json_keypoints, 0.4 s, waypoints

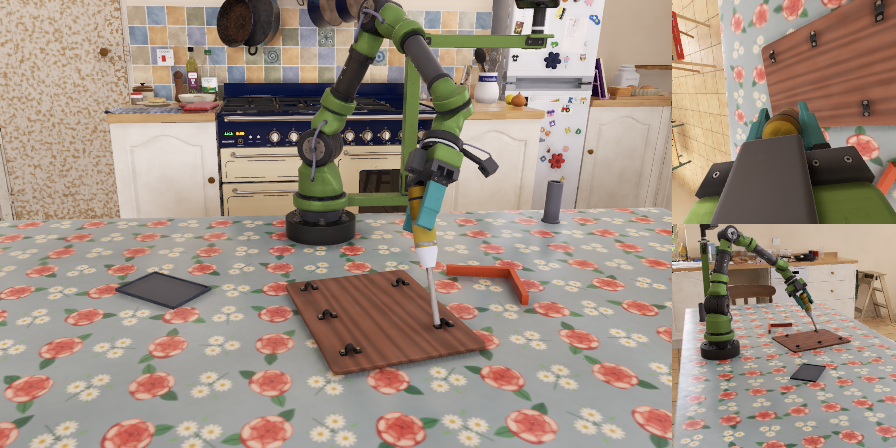R 436 130 165, 48 -34 -81, -88 -20 -44, 41. Camera 1259 -83 433, -95 9 -31, 9 100 1
{"arm": {"points": [378.5, 171.0, 261.8, 462.7, 135.9, 178.1, 409.3, 123.8, 151.6]}}

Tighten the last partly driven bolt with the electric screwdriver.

{"arm": {"points": [385.4, 173.2, 277.5, 449.2, 133.4, 183.3, 430.1, 129.1, 174.7]}}
